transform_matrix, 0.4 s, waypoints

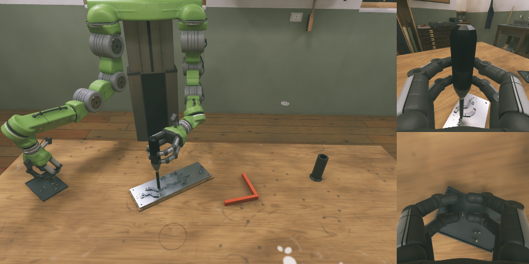R 428 -479 9, -13 6 -99, 38 93 1, 9, tips 18 -13 130, 18 12 131, -18 12 131, -18 -13 131. L 616 -49 190, 70 -70 -12, -71 -71 0, 27, tips 18 21 146, 18 -22 146, -18 -22 146, -18 21 146. Base. Camera 1292 -64 717, -81 20 -55, 23 97 1
right matrix: -0.918 0.377 -0.125 0.428 0.372 0.926 0.057 -0.479 0.138 0.006 -0.990 0.009; gripper: 0.009; thumb: 0.018 -0.013 0.130; index: 0.018 0.012 0.131; middle: -0.018 0.012 0.131; ring: -0.018 -0.013 0.131
left matrix: 0.082 -0.707 0.703 0.616 -0.086 -0.708 -0.701 -0.049 0.993 -0.003 -0.119 0.190; gripper: 0.027; thumb: 0.018 0.021 0.146; index: 0.018 -0.022 0.146; middle: -0.018 -0.022 0.146; ring: -0.018 0.021 0.146
base: 0.000 0.000 0.000

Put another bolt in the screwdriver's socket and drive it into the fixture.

right matrix: -0.920 0.371 -0.127 0.428 0.366 0.929 0.057 -0.479 0.139 0.006 -0.990 0.003; middle: -0.018 0.013 0.131; ring: -0.018 -0.012 0.130
left matrix: 0.084 -0.706 0.703 0.615 -0.081 -0.708 -0.702 -0.048 0.993 0.002 -0.116 0.181; gripper: 0.013; thumb: 0.018 -0.008 0.132; index: 0.019 0.022 0.120; middle: -0.017 0.021 0.120; ring: -0.017 -0.021 0.122
